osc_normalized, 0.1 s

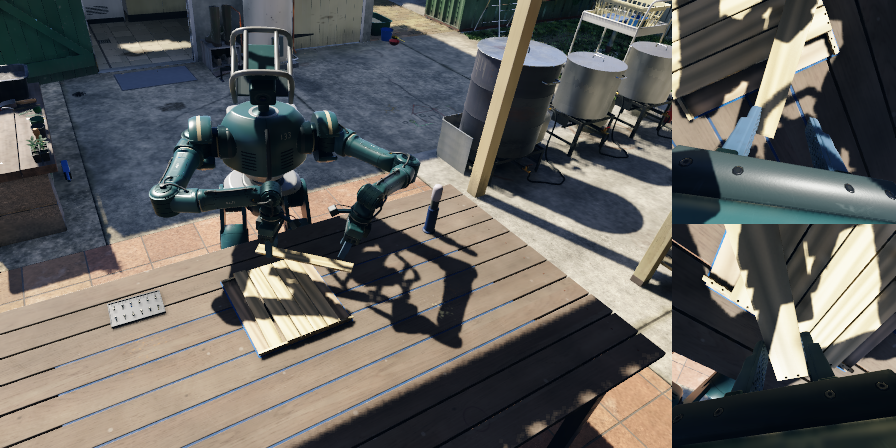R 406 -24 90, 1 -1 -100, 90 -43 1, 39. L 483 187 133, -10 -28 -96, -94 34 0, 54. Base. Camera 1575 -143 1104, -76 21 -61, 22 97 6

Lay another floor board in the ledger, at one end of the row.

[0.012, 0.103, -0.021, -0.031, -0.031, -0.164, 0.46, -0.025, 0.082, 0.050, 0.000, 0.000, 0.000, -0.04, 0.000, 0.000, 0.000]
